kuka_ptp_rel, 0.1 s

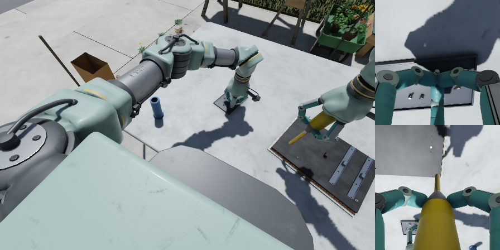R joints 110 35 -115 106 -100 85 84, 480 -162 959, -3 4 -100, -73 69 5, 28, tips 0 -22 132, 19 11 132, -19 11 132. L joints 77 12 -98 55 -120 88 -153, 607 93 775, 0 -1 -100, -99 -14 1, 0, tips 0 7 133, 7 -4 133, -6 -4 133. Torso joints 355. Base. Head 30 59. Camera 87 33 1374, 45 26 -86, 50 -87 0

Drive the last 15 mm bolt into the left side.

R: PTP_REL {A1 -0.55, A2 -1.52, A3 1.78, A4 -2.06, A5 1.42, A6 0.35, A7 6.61}
R: GRIP(13.4)
L: PTP_REL {A1 1.04, A2 1.41, A3 0.70, A4 2.74, A5 0.42, A6 0.64, A7 1.74}
L: GRIP(0.3)
